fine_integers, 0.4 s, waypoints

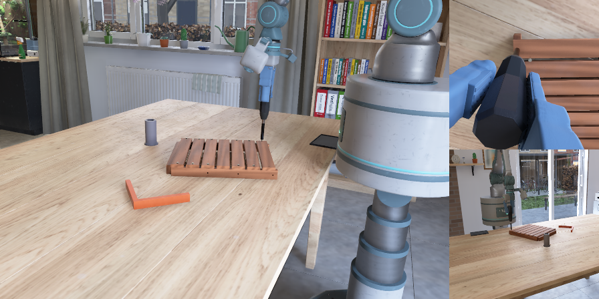R 419 -22 186, 4 1 -100, -10 100 1, 29. Base. Camera 65 1122 405, 37 -87 -32, -92 -40 3
41868,-2235,18631,-1490,30992,131,2901,0,0,0

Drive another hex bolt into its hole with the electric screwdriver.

41841,-2191,18083,-1494,31000,142,1,-3,-13,-1
